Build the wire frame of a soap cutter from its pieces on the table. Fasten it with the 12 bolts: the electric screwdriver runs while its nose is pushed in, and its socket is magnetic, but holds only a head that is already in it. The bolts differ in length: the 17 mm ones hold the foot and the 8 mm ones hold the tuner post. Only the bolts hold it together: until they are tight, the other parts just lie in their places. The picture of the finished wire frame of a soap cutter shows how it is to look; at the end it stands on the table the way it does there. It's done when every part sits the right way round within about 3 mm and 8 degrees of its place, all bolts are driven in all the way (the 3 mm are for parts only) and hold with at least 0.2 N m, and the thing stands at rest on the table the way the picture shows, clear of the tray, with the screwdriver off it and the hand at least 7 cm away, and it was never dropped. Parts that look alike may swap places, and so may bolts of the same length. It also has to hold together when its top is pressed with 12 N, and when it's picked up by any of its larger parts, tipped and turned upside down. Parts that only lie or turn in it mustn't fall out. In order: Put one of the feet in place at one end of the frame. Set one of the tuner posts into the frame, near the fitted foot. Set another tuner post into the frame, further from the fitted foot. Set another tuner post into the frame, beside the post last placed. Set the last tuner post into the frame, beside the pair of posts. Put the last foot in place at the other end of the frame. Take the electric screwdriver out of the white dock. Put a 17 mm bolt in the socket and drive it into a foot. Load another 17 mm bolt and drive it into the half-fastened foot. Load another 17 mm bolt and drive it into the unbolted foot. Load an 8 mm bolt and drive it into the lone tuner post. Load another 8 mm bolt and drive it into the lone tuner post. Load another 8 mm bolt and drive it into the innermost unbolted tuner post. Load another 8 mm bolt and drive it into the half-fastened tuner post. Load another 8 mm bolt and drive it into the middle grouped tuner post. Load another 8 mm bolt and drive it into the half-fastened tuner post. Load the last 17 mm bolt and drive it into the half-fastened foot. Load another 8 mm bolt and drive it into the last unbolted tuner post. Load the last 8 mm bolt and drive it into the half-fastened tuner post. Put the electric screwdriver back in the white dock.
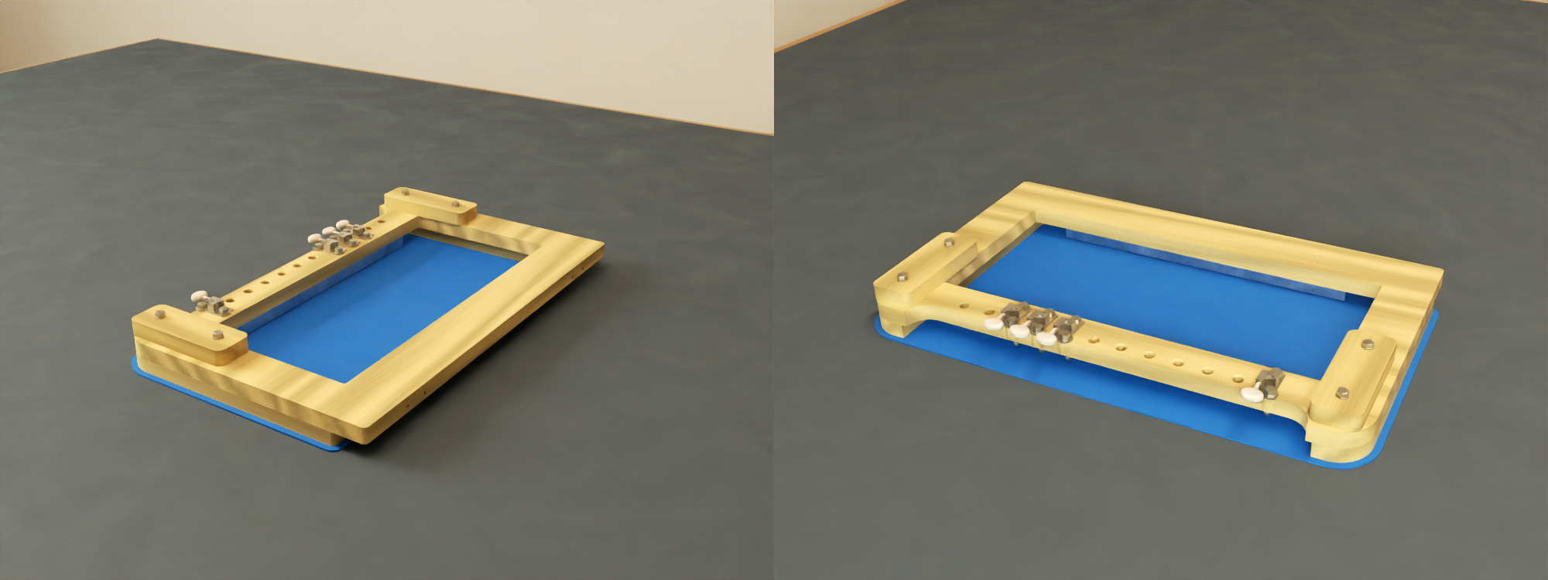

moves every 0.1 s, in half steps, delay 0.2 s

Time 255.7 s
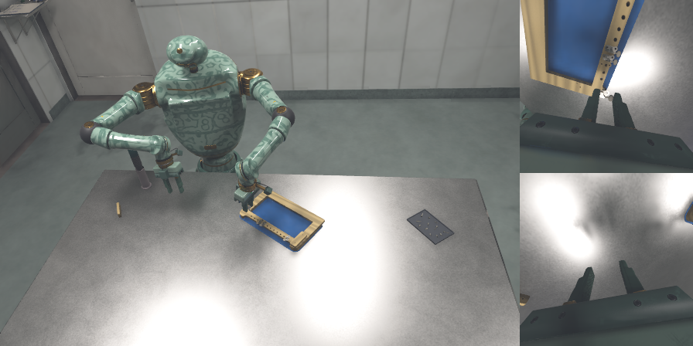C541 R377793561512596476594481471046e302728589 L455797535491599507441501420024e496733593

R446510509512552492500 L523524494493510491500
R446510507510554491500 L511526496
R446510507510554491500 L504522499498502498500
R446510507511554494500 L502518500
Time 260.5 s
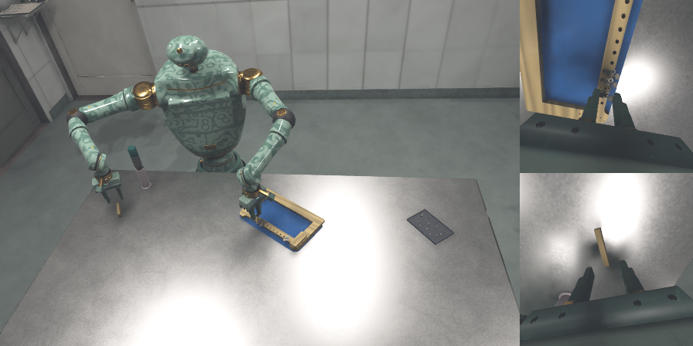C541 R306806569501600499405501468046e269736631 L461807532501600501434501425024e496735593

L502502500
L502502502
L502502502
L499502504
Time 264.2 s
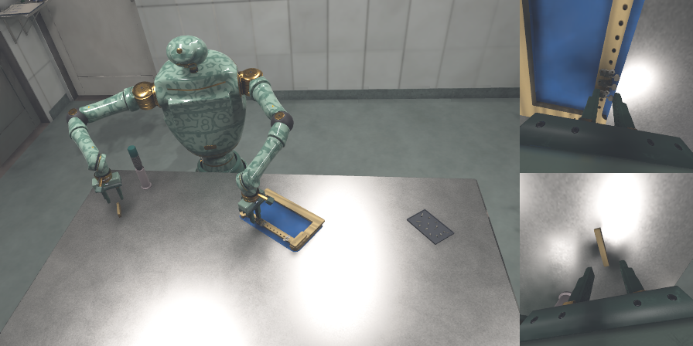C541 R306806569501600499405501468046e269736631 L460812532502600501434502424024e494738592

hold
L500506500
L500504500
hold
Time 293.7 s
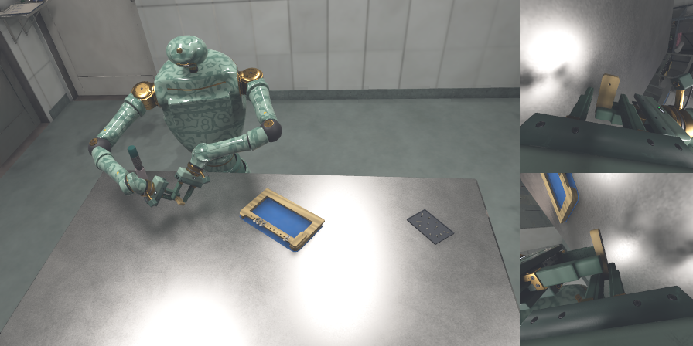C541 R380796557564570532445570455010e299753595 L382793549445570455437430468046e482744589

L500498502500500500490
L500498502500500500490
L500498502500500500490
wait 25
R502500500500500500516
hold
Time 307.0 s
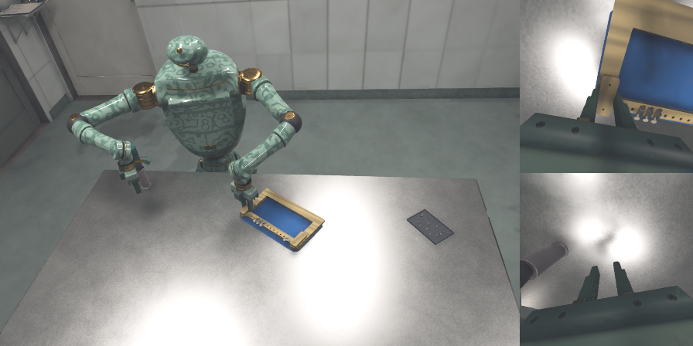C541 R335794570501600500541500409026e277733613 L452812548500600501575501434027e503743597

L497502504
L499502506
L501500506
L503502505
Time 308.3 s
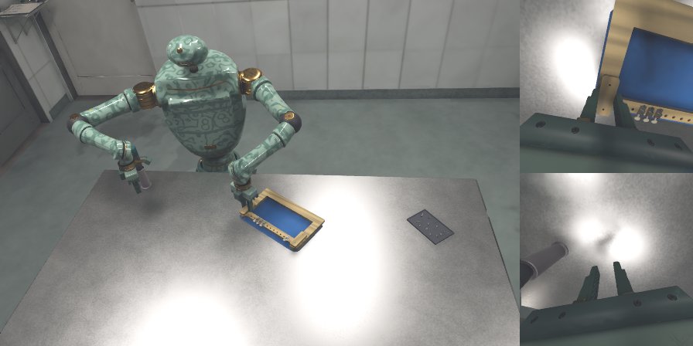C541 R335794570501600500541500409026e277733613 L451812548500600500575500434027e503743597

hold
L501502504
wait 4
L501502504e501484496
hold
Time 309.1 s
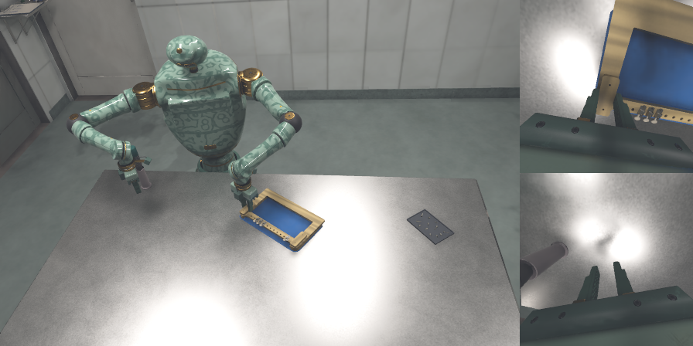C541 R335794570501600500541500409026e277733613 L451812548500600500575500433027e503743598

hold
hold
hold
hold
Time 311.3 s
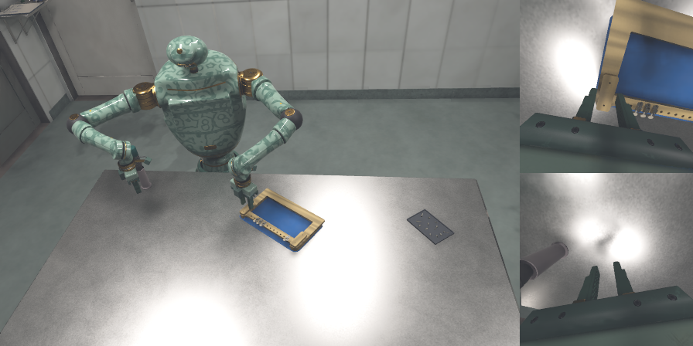C541 R335794570501600500541500409026e277733613 L452807549500600500575500434035e504738597

L500486500
hold
L500498502
L500498502
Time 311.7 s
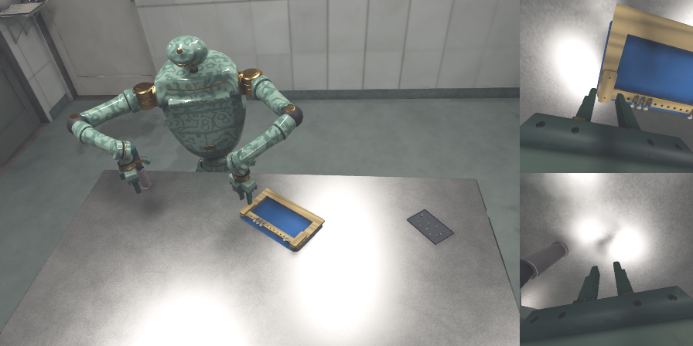C541 R335794570501600500541500409026e277733613 L451801549500600500575500434035e504735597

hold
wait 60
B500505497
B500513493
B500522488
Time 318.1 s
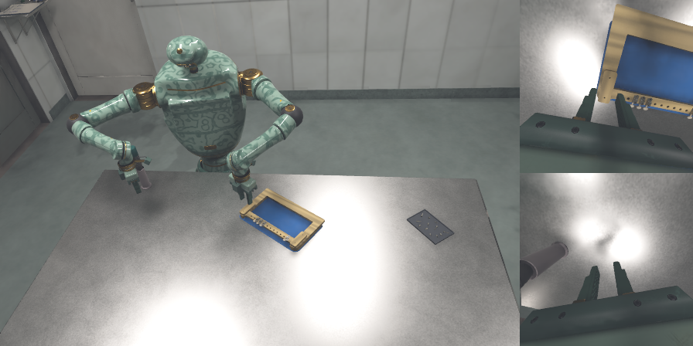C541 R335794570501600500541500409026e277733613 L451801549500600500575500434035e504734597

B501531483
B501539478
B501545475
B501552471
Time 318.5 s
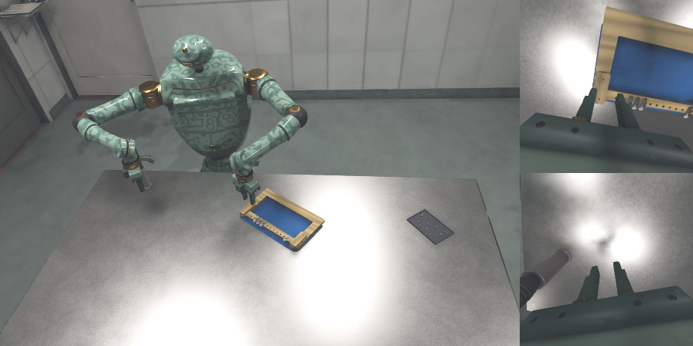C541 R340794572501600500538500408026e284733618 L456801548500600500572500431035e510734594

B502558468
B502562466
B502565465
B502566463
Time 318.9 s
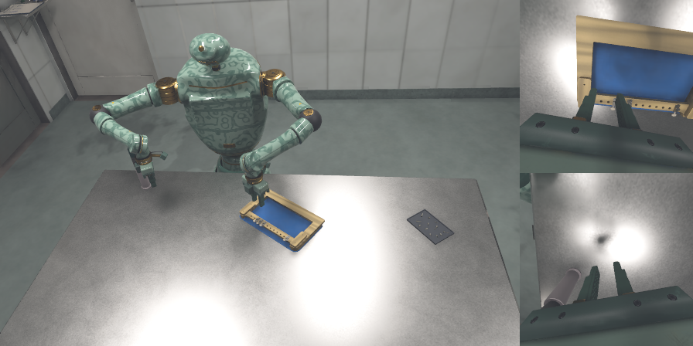C541 R352794579501600500530500405026e300733629 L466801544500600500566500425035e524734586

B503568462
B503567463
B502565464
B502562466
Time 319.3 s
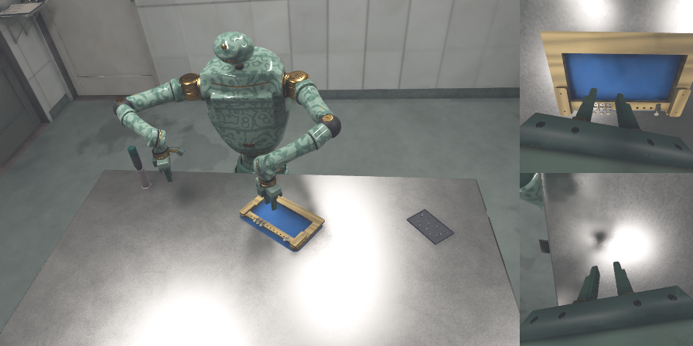C541 R370794585501600500519500402026e324733641 L479801538500600500558500418035e541734573

B502558468
B501553471
B501547475
B501539479
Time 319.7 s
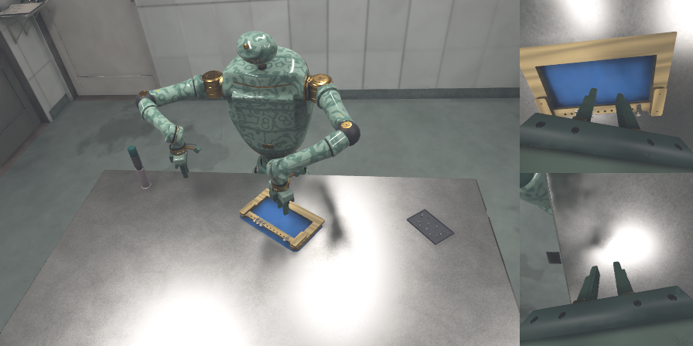C541 R387794589501600500509500400026e346733649 L490801531500600500549500413035e556734560

B501531483
B500523487
B500514492
hold
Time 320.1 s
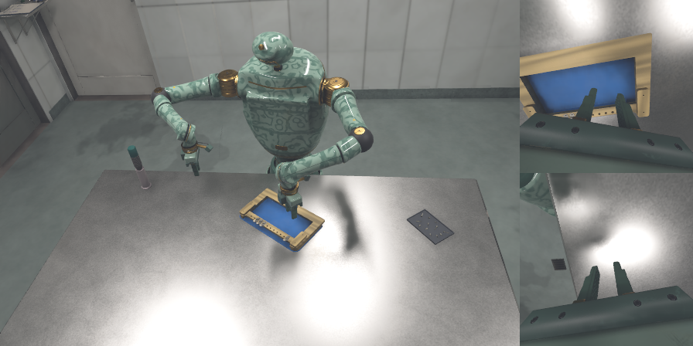C541 R398794591501600500503500400026e362733653 L497801526500600500543500410035e565735550

hold
hold
hold
hold
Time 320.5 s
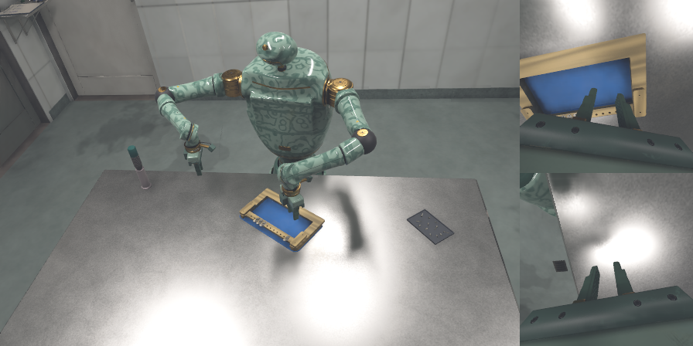C541 R400794591501600500501500400026e365733654 L499801525500600500542500409035e566735548

hold
hold
hold
hold
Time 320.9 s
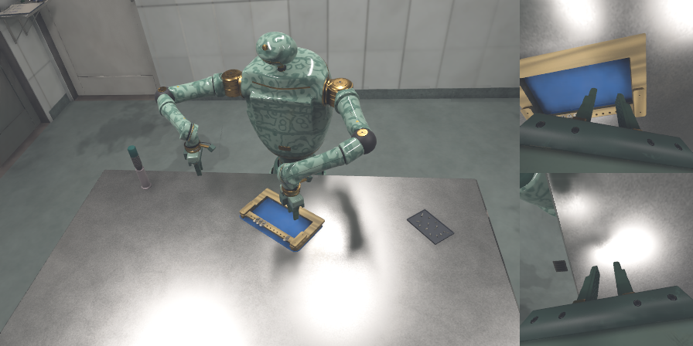C541 R400794591501600500501500400026e365733654 L499801525500600500542500409035e566735548

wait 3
R498498500500500500540
R492492499500500500540
R484482497500502500532
R469470493
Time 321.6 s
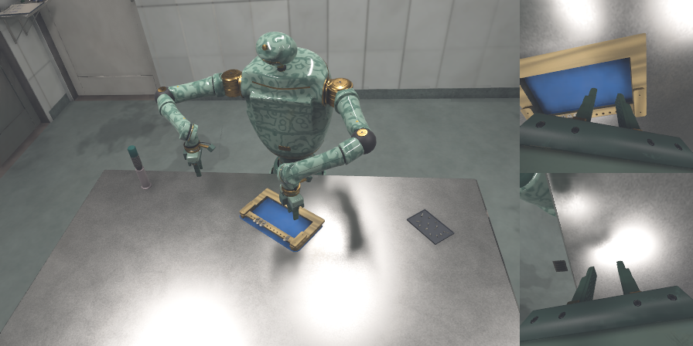C541 R399794591501600500501500400053e365733654 L499801525500600500542500409035e566734548

R453458488500502500500
R440444484
R430434480500504500500
R424428479500506500500
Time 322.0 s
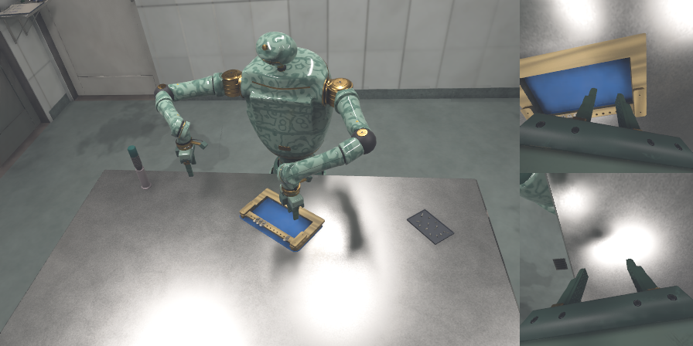C541 R391786589501600500500500400070e364730656 L499801525500600500542500409035e566734548

R424428479500504502500
R424428479500504502500
R423432485500504502500
R421442499500504502500
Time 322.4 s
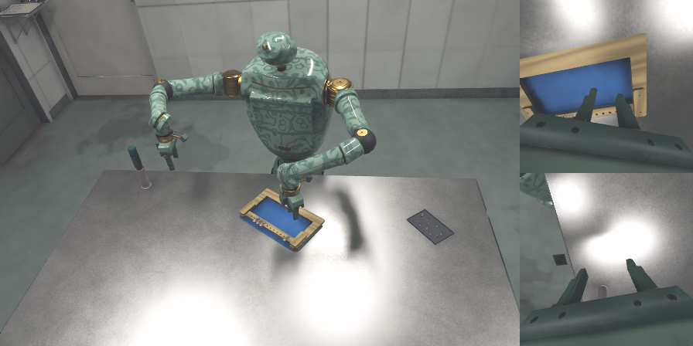C541 R375771584501600500497500400070e365725656 L499801525500600500542500409035e566735548

R418450514500506502500
R415462532
R413472548502506502500
R411482558502506502500
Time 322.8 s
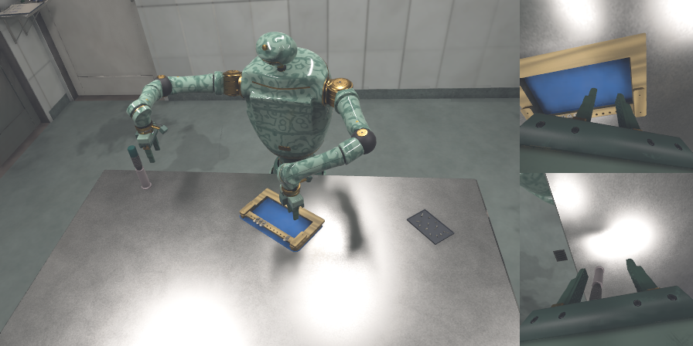C541 R358759584501600499493499400070e365719655 L499801525500600500542500409035e566735548

R412486562500506502500
R424488556
R435488546502504502500
R452490532502504502500
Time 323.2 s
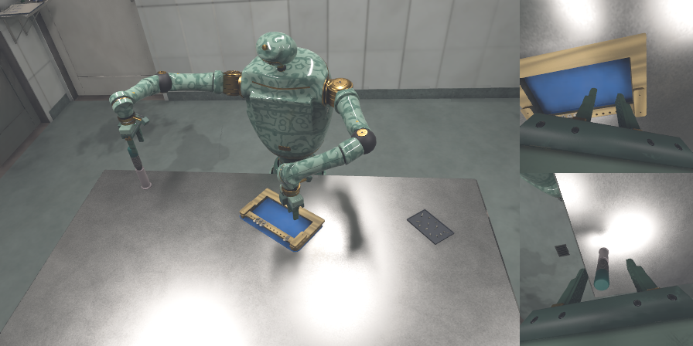C541 R339755596501600499489499401070e365718661 L498801525500600500542500409035e566735548

R468494523
R484498513
R493498505
hold
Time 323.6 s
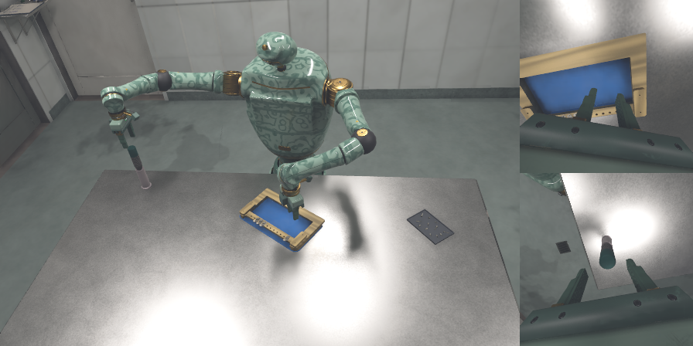C541 R330753603500600500487500401070e365717663 L499801525500600500542500409035e566735548

hold
hold
hold
hold
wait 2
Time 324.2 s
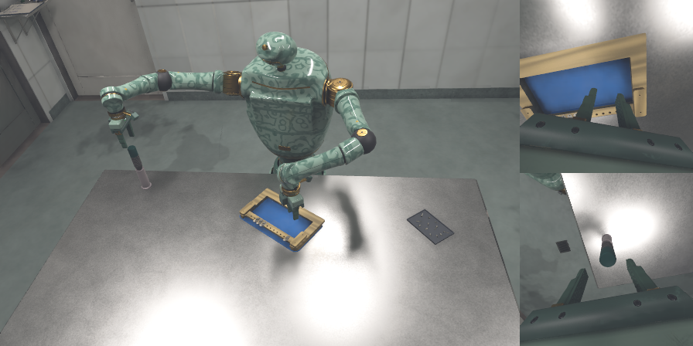C541 R329753603500600500487500401070e365717663 L499801525500600500542500409035e566734548

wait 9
R502500502500500500520
R502506500
R502516500
R502532498
R501544496
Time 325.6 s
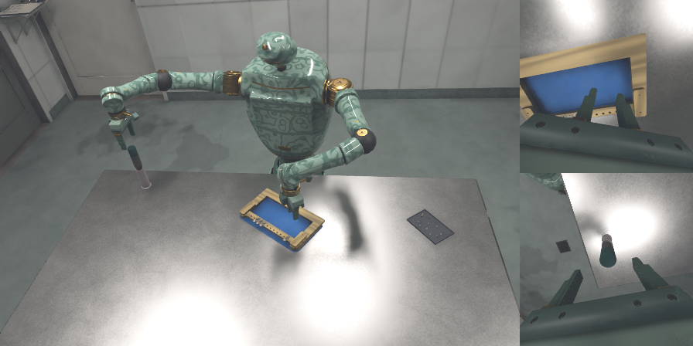C541 R329754603500600500487500401090e365717663 L499801525500600500542500409035e566734548

R503558496
R505566497
R504564499
R502556500
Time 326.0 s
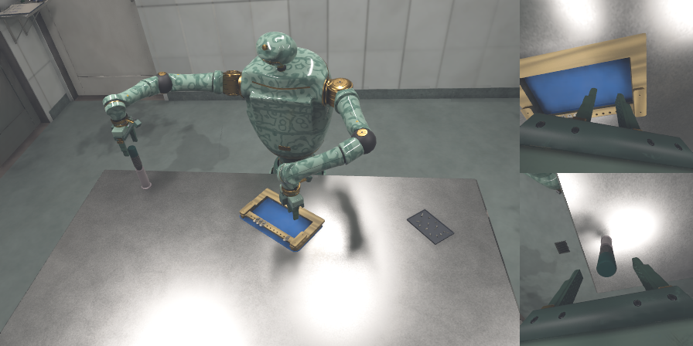C541 R330766602500600500488500401090e364722665 L499801525500600500542500409035e566735548

R502548500
R502540500
R500528502
R500518502
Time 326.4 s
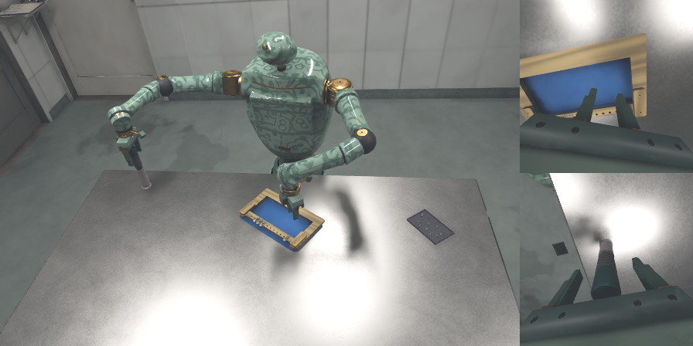C541 R330777601500600500487500401090e364725665 L498801525500600500542500409035e566734548

R500508502
R500502502
hold
R500500500500500500460
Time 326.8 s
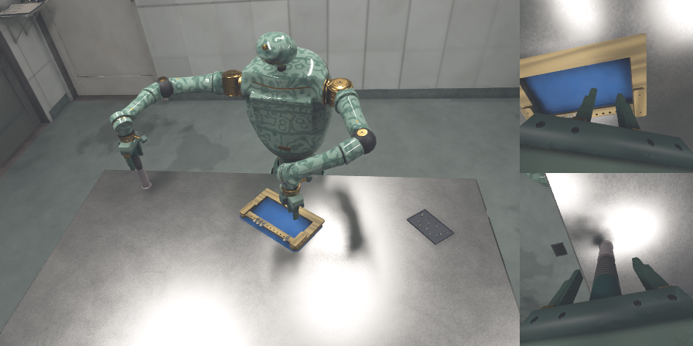C541 R330781601500600500487500401090e364727666 L499801525500600500542500409035e566734548

R500500500500500500460
R500498500500500500460
R502498502500500500460
R502498502500500500460
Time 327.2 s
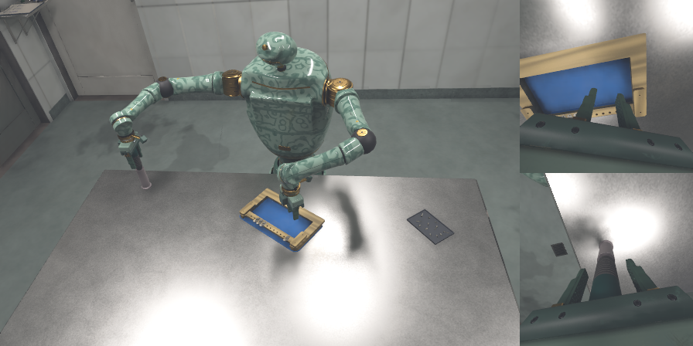C541 R330782601500600500487500401054e364727666 L499801525500600500542500409035e566734548

R500500500500500500490
R500500500500500500490
R500500500500500500490
hold
hold
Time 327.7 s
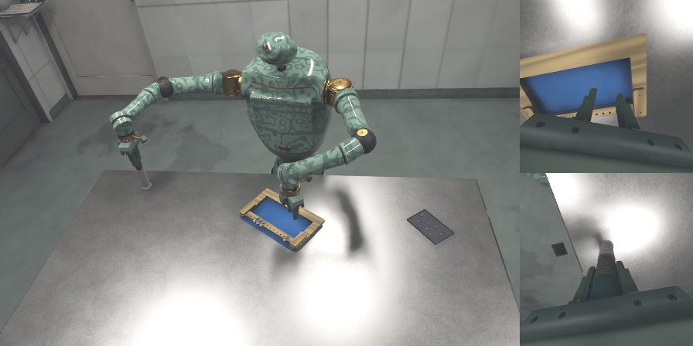C541 R330781602500600500487500401036e364727666 L499801525500600500542500409035e566734548

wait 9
R500494500
R500486500
R500464500
R502442502
R500420500
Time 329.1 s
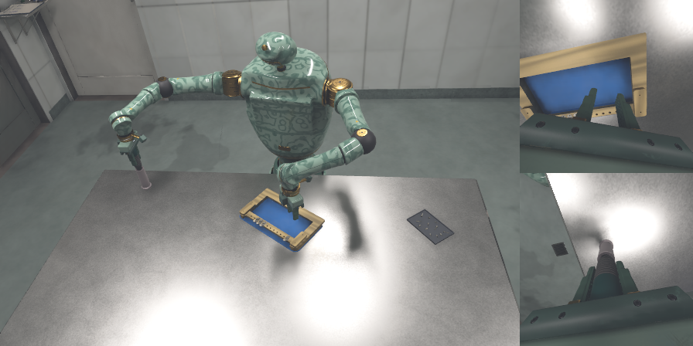C541 R330780601500600500487500401036e364727665 L498801525500600500542500409035e566735548

R500406498
R502404500
R502416502
R502434502
